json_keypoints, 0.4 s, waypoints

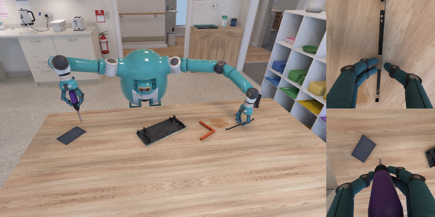R 473 -403 1021, 2 6 -100, 1 100 6, 24, tips 0 -20 144, 12 22 146, -12 20 146. L 475 630 784, -7 -3 -100, 94 33 -8, 14, tips 0 16 145, 12 -15 146, -12 -15 147. Base. Camera 1442 -44 1586, -83 12 -55, 14 99 0
{"right": {"points": [471.1, -410.1, 1140.7, 473.2, -425.2, 1019.6, 473.6, -381.4, 1022.1], "thumb": [0.0, -19.9, 143.8], "index": [11.5, 22.1, 145.6], "middle": [-11.5, 20.0, 145.8]}, "left": {"points": [484.2, 633.1, 903.6, 491.1, 635.7, 782.6, 459.5, 624.4, 785.3], "thumb": [0.0, 16.0, 145.4], "index": [11.5, -15.0, 146.2], "middle": [-11.5, -14.6, 146.6]}, "base": [0.0, 0.0, 0.000]}

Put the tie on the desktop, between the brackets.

{"right": {"points": [471.1, -409.9, 1141.7, 473.2, -417.7, 1021.1, 473.5, -388.6, 1022.8], "thumb": [0.0, 6.3, 131.7], "index": [11.5, -1.9, 135.6], "middle": [-11.5, -0.8, 137.0]}, "left": {"points": [484.9, 632.9, 897.6, 492.0, 635.5, 776.6, 460.1, 624.2, 779.2], "thumb": [0.0, 16.2, 145.0], "index": [11.5, -15.4, 146.3], "middle": [-11.5, -14.6, 146.1]}, "base": [0.0, -0.1, 0.000]}
